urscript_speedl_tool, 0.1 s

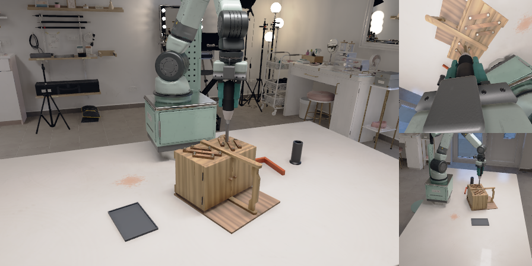R 93 235 886, 0 100 -1, -98 0 19, 35. Camera 549, 1 35 94, 100 -2 0

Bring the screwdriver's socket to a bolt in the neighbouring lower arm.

speedl(in_tool([-0.017, 0.032, 0.000, 0.00, 0.00, 0.00]), a=5)
rq_move(255)
